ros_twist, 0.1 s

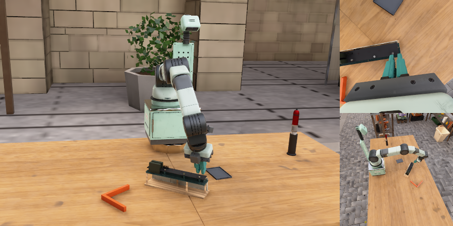R 573 -5 124, -35 25 -90, 58 81 0, 9. Camera 1820 -399 693, -94 20 -26, 20 98 3

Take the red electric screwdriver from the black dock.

twist: {linear: {x: -0.068, y: 0.187, z: 0.055}, angular: {x: -0.06, y: -0.07, z: 0.13}}
gripper: {position: 0.010}
